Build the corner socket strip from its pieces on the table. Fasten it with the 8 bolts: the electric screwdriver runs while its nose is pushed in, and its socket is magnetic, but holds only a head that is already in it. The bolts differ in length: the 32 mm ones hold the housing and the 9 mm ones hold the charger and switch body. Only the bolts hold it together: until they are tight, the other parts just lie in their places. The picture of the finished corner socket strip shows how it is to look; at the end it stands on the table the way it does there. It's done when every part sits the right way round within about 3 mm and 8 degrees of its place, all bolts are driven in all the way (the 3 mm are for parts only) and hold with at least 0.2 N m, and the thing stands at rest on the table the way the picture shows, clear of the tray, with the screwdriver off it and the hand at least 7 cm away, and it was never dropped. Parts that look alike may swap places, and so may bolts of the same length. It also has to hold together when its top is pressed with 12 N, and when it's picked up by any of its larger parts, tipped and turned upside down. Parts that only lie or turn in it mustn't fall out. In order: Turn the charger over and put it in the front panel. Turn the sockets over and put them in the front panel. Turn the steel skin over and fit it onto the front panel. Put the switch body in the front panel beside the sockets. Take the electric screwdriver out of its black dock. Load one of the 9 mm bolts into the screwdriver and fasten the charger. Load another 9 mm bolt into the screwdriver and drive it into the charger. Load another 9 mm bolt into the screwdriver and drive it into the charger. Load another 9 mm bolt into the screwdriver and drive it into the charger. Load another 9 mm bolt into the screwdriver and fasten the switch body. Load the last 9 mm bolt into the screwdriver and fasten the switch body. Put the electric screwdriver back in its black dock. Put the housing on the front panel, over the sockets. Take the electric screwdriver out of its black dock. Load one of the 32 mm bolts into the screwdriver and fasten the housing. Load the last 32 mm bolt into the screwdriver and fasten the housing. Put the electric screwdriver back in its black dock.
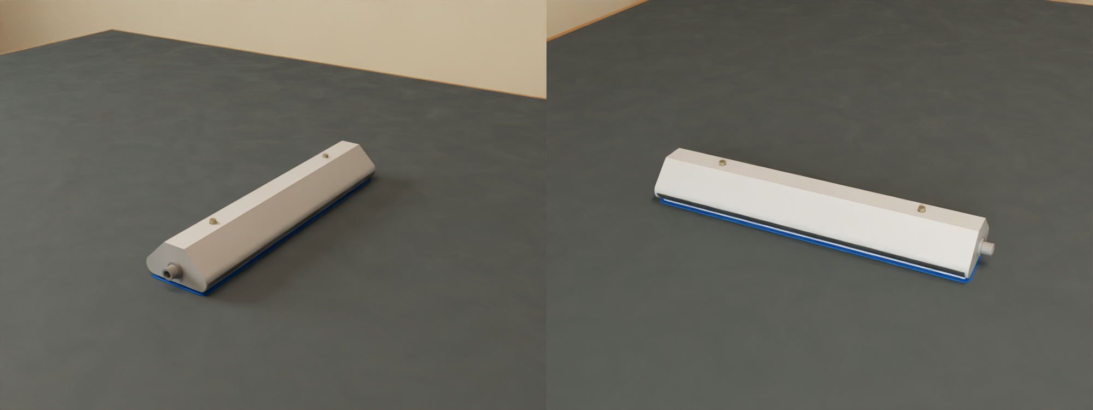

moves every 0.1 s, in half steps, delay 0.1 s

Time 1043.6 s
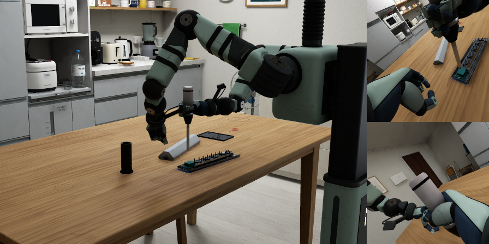C513 R501578647463501407407497537000t512541600i518542603m504530597r490537599e578538716 L484608640529595513541500409003t515472590i515450591m505463562r491466555e506506615

hold
hold
hold
hold
hold
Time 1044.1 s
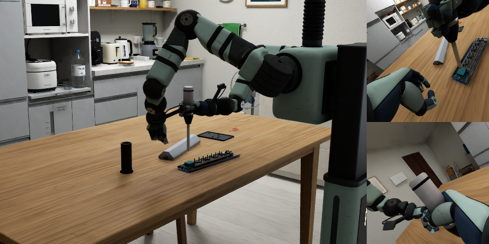C513 R501578648463501407407497537000t512541600i518542603m504530597r490537599e578538716 L484608641529595513541500409003t515472590i515450591m505463562r491466555e506506615

hold
hold
hold
hold
hold
hold
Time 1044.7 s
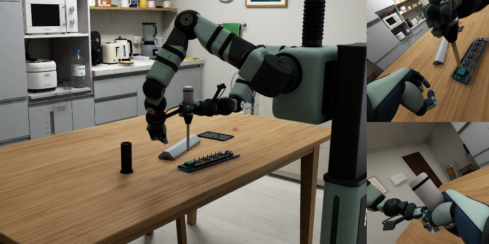C513 R501578648463501407407497537000t512541600i518542603m504530597r490537599e578538716 L484608641529595513541500409003t515472590i515450591m505463562r491466555e506506615

hold
hold
R505504498 L503506499
R506516497 L504518497
R506530494 L505532496
R506538494500498500500 L505540496500498500500
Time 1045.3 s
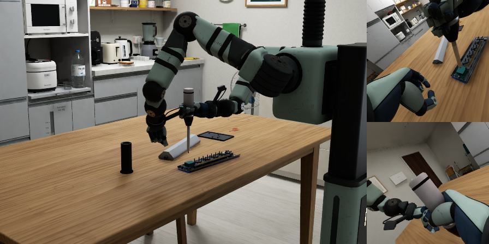C513 R501581648463501407407497537000t512541600i518542603m504530597r490537599e578540716 L484611640529595513541500409003t515472590i515450591m505463562r491466555e505507615

R505536496 L506538497
R504530497 L506530497
R505520498 L505518498
hold
R504500500
